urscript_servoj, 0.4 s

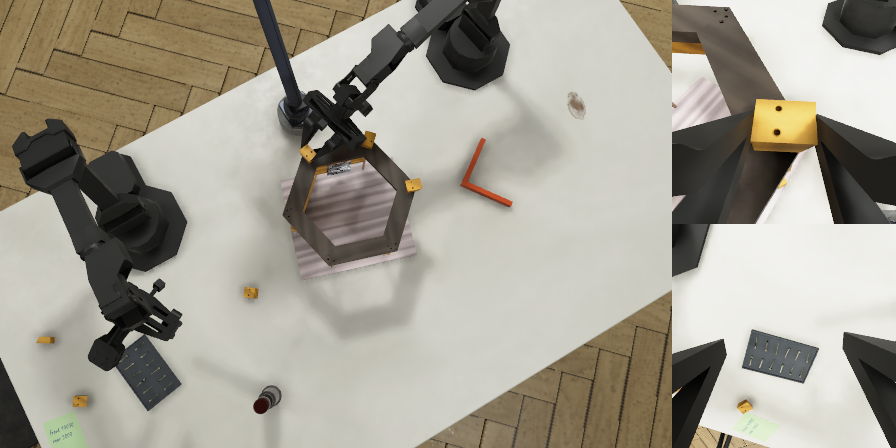R joints 1 -21 103 -1 97 61, 309 -469 268, 2 -2 -100, 87 50 1, 66. L joints 81 3 103 -11 24 -168, 157 -43 213, 20 -75 -63, -97 -23 -2, 31. Camera 515 -192 1414, -16 10 -98, 50 87 0
servoj([0.0187, -0.3697, 1.7981, -0.0200, 1.6912, 1.0608]) # right
rq_move(0) # right
servoj([1.4149, 0.0570, 1.7919, -0.1940, 0.4176, -2.9318]) # left
rq_move(135) # left

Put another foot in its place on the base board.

servoj([1.4191, 0.0576, 1.7929, -0.2031, 0.4169, -2.9194]) # left
rq_move(152) # left
